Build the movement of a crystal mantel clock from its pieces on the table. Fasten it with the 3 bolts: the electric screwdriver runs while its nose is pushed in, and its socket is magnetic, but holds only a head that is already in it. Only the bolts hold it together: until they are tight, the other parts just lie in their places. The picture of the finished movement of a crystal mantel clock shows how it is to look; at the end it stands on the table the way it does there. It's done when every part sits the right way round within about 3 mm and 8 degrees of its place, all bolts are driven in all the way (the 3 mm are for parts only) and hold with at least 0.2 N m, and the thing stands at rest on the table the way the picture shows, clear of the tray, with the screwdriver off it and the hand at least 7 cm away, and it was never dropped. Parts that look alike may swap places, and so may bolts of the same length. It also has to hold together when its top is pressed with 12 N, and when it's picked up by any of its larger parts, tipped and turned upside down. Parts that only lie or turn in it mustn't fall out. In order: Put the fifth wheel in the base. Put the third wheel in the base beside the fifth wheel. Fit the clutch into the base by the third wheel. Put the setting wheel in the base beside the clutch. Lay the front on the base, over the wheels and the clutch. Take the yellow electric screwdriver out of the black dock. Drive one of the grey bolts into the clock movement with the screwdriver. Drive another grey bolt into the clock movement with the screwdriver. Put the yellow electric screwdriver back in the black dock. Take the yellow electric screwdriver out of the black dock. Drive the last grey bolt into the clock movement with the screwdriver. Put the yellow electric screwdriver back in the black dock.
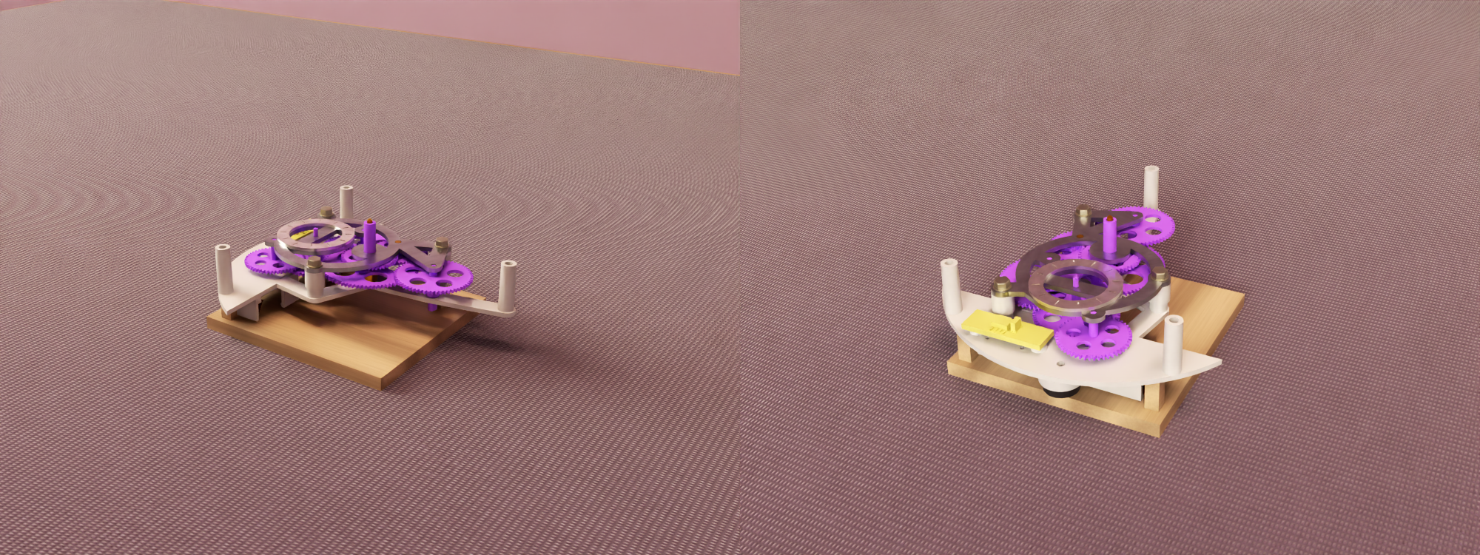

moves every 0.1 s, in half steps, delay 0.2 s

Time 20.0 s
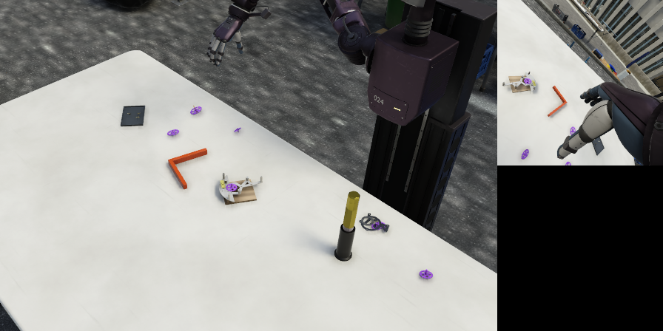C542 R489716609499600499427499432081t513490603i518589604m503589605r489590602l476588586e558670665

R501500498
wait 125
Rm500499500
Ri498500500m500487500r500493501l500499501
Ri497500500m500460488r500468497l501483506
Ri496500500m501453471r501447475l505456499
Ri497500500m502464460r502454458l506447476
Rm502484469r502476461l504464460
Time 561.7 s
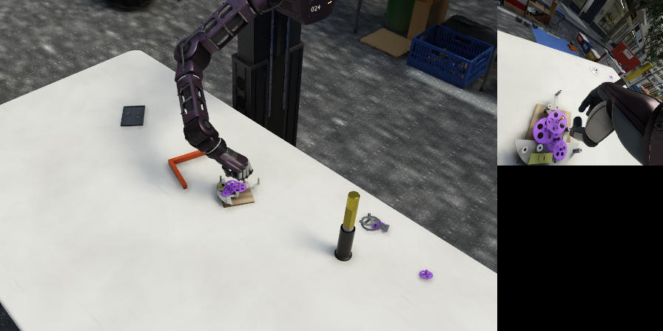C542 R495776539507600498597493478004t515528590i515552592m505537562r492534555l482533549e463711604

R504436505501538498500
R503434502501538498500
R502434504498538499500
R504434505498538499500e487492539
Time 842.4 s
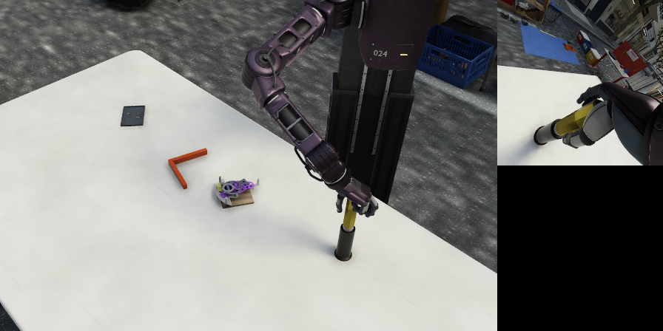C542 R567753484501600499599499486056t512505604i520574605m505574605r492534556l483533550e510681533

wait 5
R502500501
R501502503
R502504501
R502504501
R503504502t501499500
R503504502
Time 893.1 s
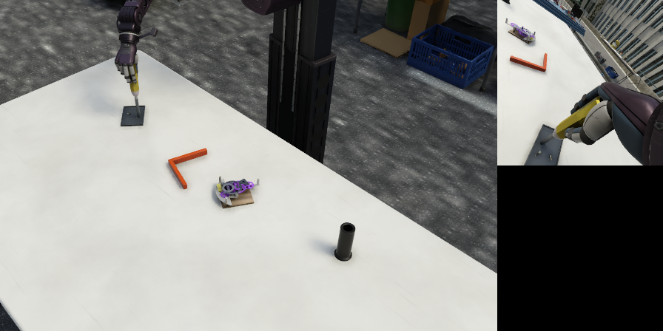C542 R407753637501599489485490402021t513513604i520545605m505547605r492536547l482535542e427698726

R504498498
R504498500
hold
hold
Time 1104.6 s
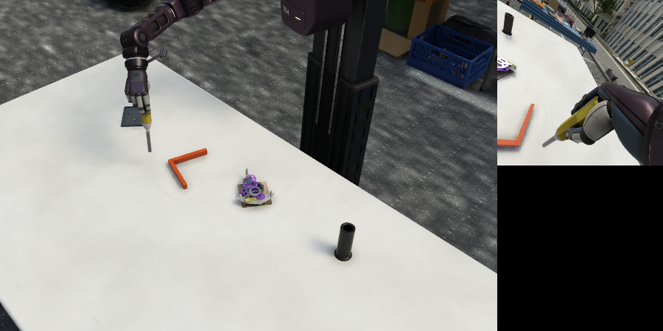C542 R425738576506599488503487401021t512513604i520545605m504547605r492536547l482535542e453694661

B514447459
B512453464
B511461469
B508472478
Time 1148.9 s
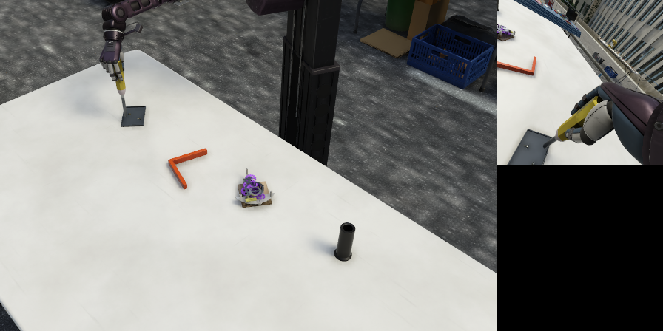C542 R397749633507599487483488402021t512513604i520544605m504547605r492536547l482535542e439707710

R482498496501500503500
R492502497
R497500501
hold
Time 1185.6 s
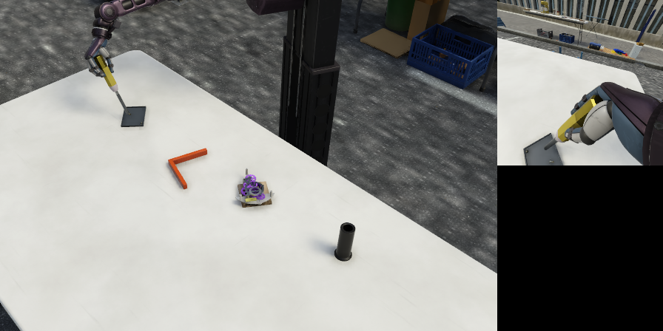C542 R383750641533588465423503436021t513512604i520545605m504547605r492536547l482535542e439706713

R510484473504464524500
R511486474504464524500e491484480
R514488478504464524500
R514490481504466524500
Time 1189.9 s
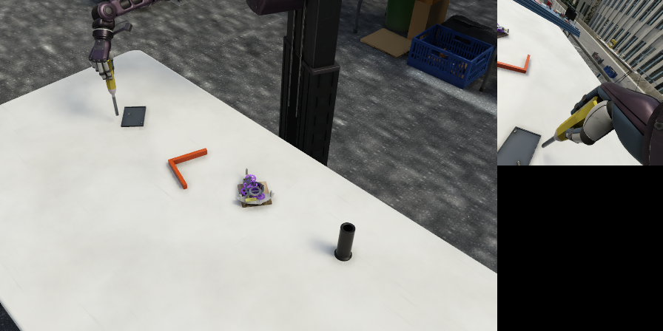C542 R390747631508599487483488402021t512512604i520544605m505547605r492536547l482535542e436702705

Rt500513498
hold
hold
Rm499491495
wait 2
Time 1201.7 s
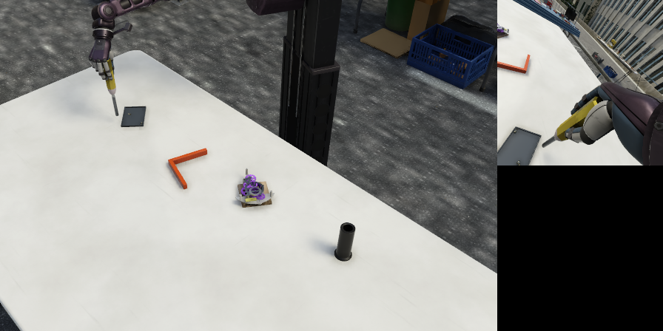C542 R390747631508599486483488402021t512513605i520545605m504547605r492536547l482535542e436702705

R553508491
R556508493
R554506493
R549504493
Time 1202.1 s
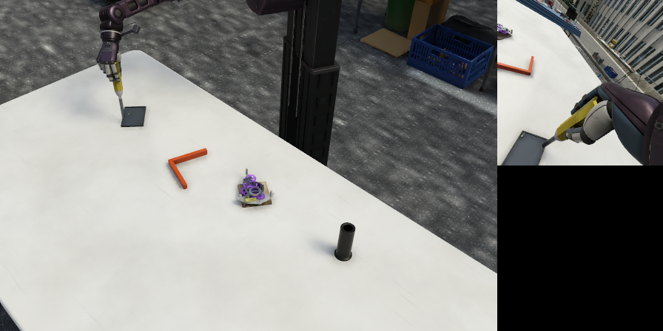C542 R397748630506599487483488402021t512513605i520545605m504547605r492536547l482535542e438705709

R540504492499500502500
R528508494
R515510495
R509506496
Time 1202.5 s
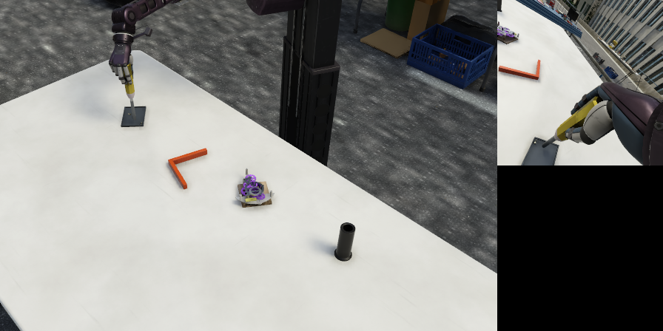C542 R406750629506599487483488402021t512513605i520545605m504547605r492536547l482535542e440709713

hold
hold
hold
hold
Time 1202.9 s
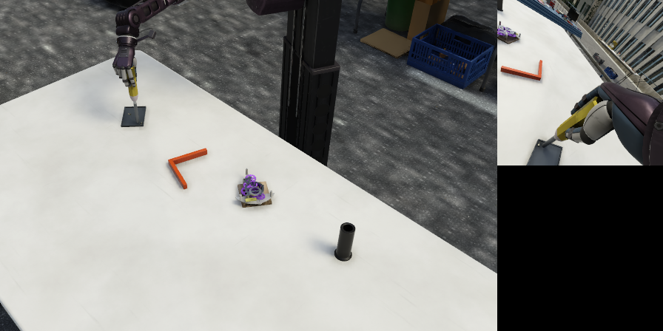C542 R408751628506599486483487402021t512513605i520545605m504547605r492536547l482535542e441710714

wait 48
R503500499
R503506499
R503510499
R503508499
R503504499
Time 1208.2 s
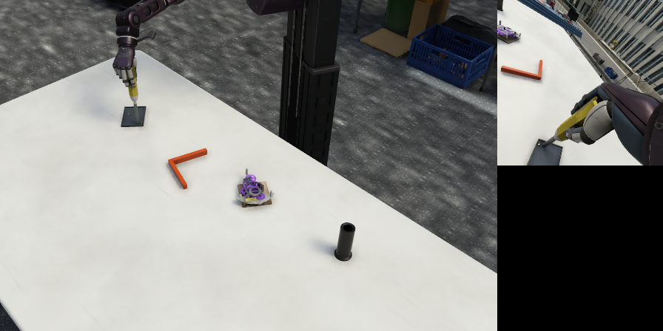C542 R408752628506599486483487402021t512513605i520545605m504547605r492536547l482535542e441710714

hold
R503500499
R501502498
R501502498
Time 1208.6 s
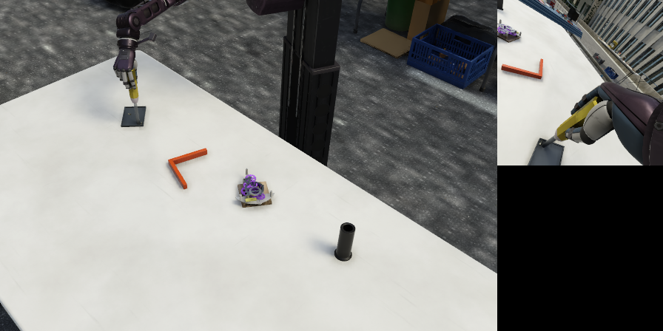C542 R408754628506599486483487402021t512513605i520545605m504547605r492536547l482535542e442711713

R503496499
hold
hold
Ri499496499
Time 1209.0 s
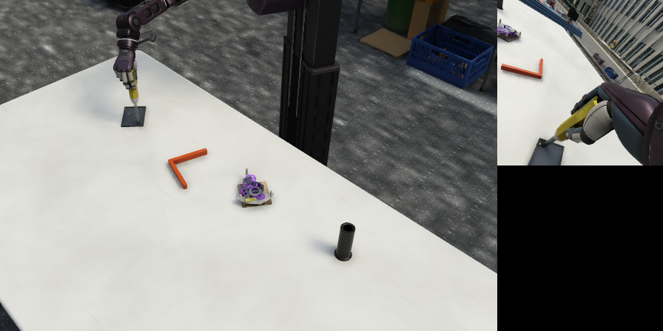C542 R408754628506599486483487402021t512513604i520545605m504547605r492536547l482535542e442711713

hold
Rt500513498
hold
hold
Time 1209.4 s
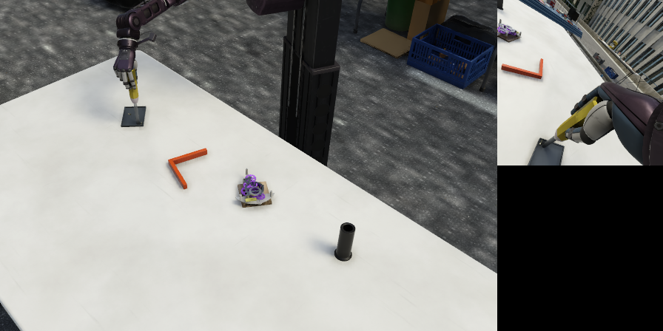C542 R408754628506599486483487402021t512513604i520544606m504547605r492536547l482535542e442711713

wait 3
R507494497
R511494497
R514494497
R513496494
R511498490
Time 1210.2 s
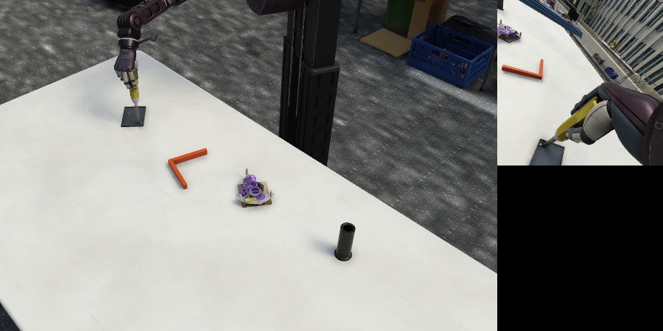C542 R409753628506599486483487402021t512513604i520544606m504547605r492536547l482535542e442711714

R504496490
R494490494
R491486506
R498484522
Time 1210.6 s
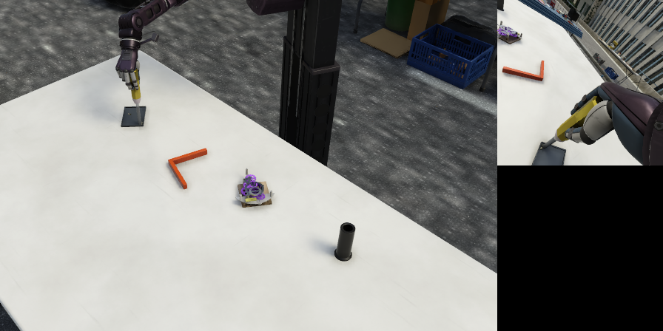C542 R410753627506599486483487402021t512513604i520544606m504547605r492536547l482535542e442711713

R505488534
R509494534
R509504527
R507512511
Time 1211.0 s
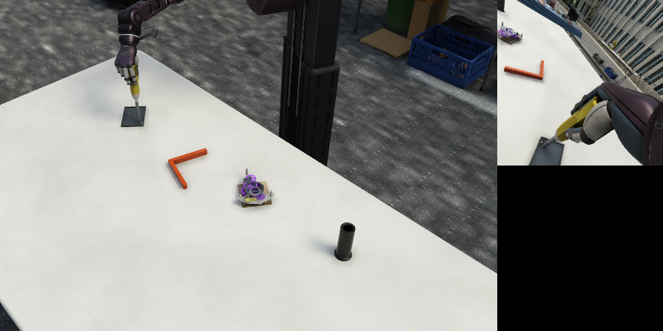C542 R410751631505599486483487402021t512513604i520544606m504547605r492536547l482535542e442710716

R504512500
hold
hold
hold
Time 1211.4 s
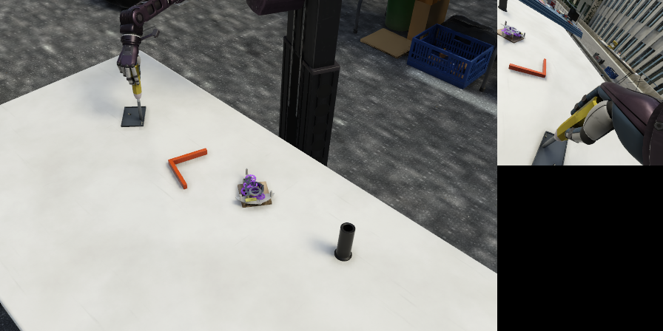C542 R410753634506599486483487402021t512513604i520544606m504547605r492536547l482535542e443711719

hold
hold
hold
hold
hold
hold
R503498499
hold
hold
hold
hold
hold
hold
hold
hold
hold
hold
hold
Ri499496498
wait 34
R494496501500508496500
R480496506500518486500
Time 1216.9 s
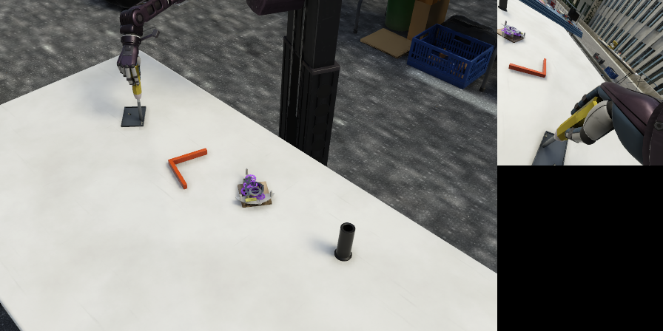C542 R410754634506599486483487402021t512513604i520544605m504547605r492536547l482535542e443711719

R469498509498528477500
R466500509496530476500
R468502510496532476500
R469502512497532479500
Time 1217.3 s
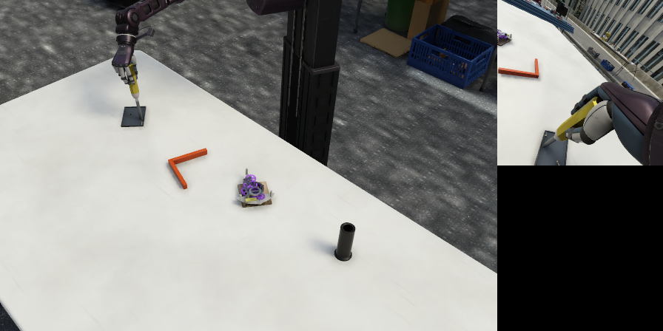C542 R406754635515598484469489405021t512513604i520544605m504547605r492536547l482535542e443711719

R470504514497532479500
R472506515497530479500
R471508517496530476500
R471510520496530476500
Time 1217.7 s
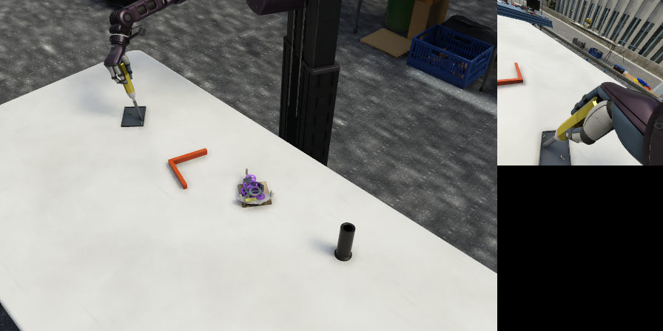C542 R400755638525594477448493415021t512513604i520544605m504547605r492536547l482535542e443711718

R472510523497530479500
R476512523498532480500i499497499
R478514524498532480500
R479516527498530477500
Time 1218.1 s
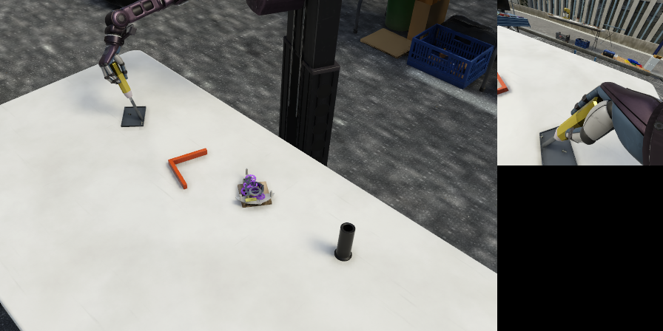C542 R394757642534588468431500427021t512513604i520544605m504547605r492536547l482535542e443712717

R480518528498530477500
R485520528499530478500
R488520530498530480500
R489520529499530478500
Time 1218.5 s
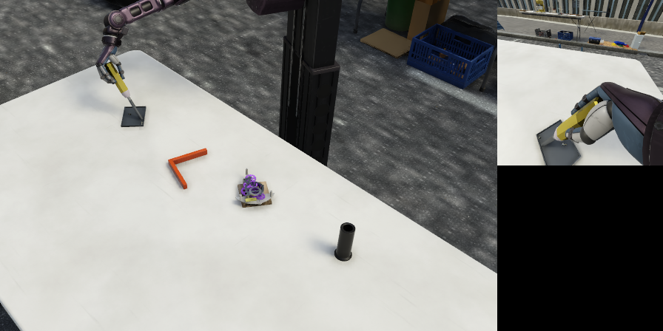C542 R390760647540582459419511443021t512513604i519545605m504547605r492536547l482535542e443712718

R491522530498530477500t500512498
R492524528498528477500
R495526530498530477500
R500524531499530478500t499512498
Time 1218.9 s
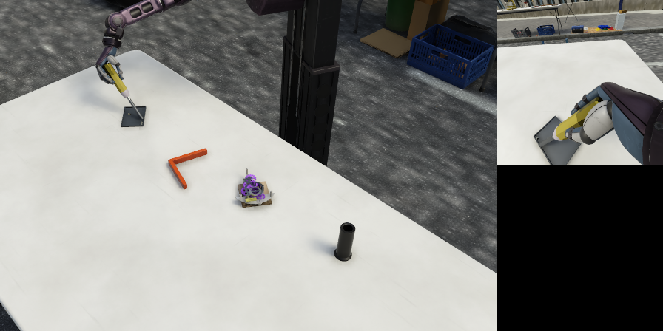C542 R387764652543574449411524460021t513513604i519545605m505547605r492536547l482535542e444713719

R502524532499528478500i499496498
R504524531499528478500t498512498
R505526529499528476500i499495498
R508528529499528476500e506504513
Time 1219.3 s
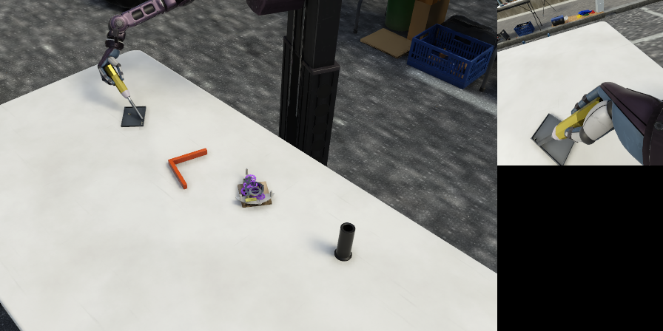C542 R387769658543566439410537477021t514513604i520545605m505548605r492536547l482535542e446715721

R511528528499528476500
R514528527499528476500t497511498
R515528528499526476500
R516528527499526476500
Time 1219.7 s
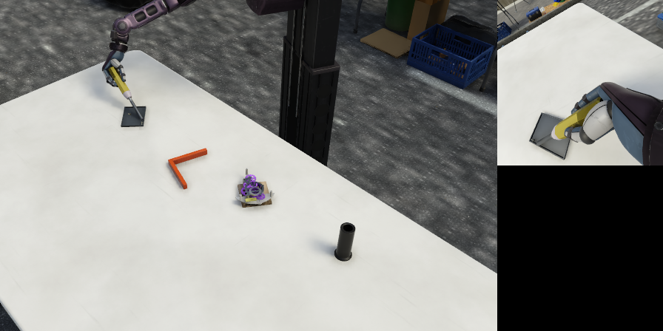C542 R388774664540558429415552494021t514513604i520546605m505548605r491536547l482535542e448716723

R520526524499526476500t496511498
R523526524498526473500
R526524523497526475500
R527524521497528475500t495511498
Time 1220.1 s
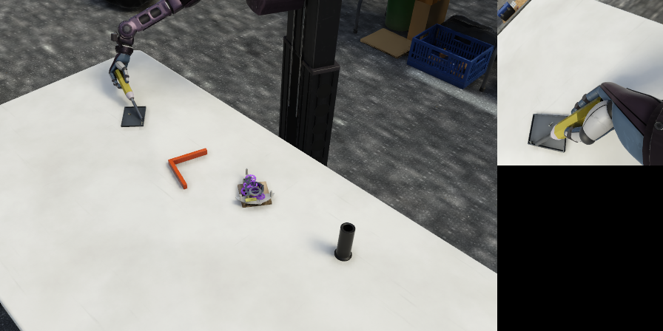C542 R391780669535549420426567508021t515513604i520546605m505547605r491536548l482535542e451718726

R523518512498520480500
R514508500
R506500490
R504498486
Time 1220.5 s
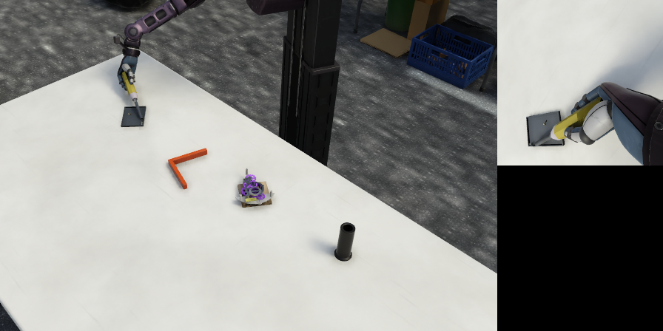C542 R394784672528541413439578517021t514513604i520546605m505547605r491536548l482535542e454721729

R503498488t494511498
hold
hold
hold
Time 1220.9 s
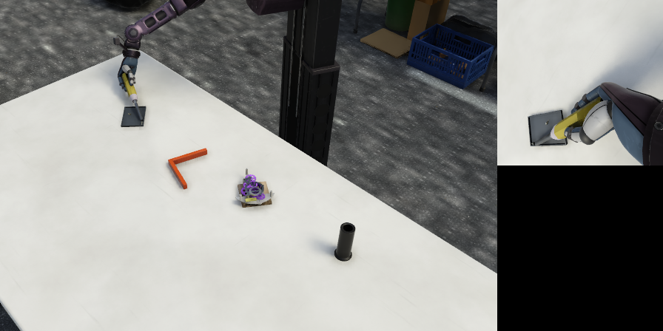C542 R395784670528541413440578517021t514513604i520546605m505547605r491536548l482535542e454721729

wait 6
R502498497
R501498494
Rt494511498m500492496
R504498493i499495499
R504498493t494511498
R504498493
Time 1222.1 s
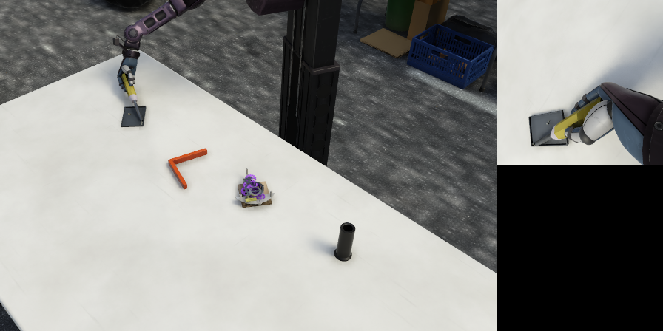C542 R394784669529541413440578517021t514513604i520546605m505548605r491536548l482535542e454721728

R504498493i499495498
Rt494511498
R504498493
hold
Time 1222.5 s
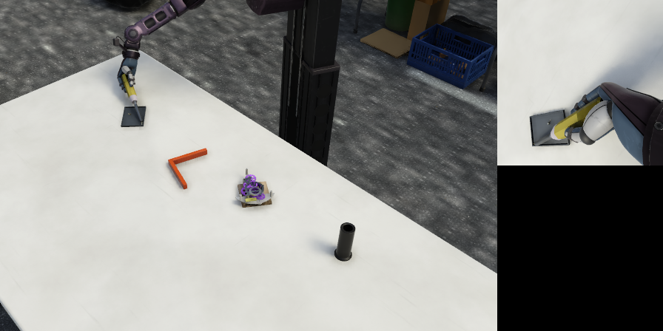C542 R395784668528541413440578517021t514513604i520546606m505548605r491536548l482535542e454721728

R504498493
R504498493
R504498493
R504498493
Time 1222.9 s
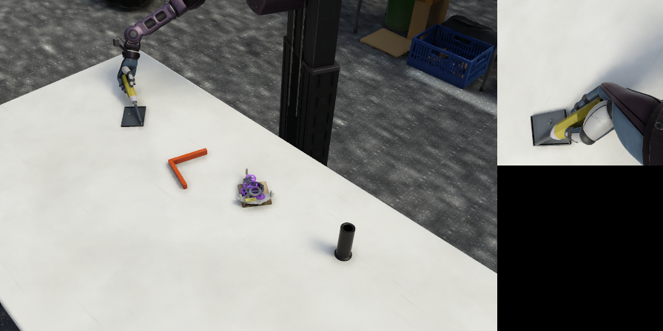C542 R395784668528541413440578517021t514513604i520546606m505548605r491536548l482535542e454721727

R503498492
R503498499500500500500
hold
Rt494511498
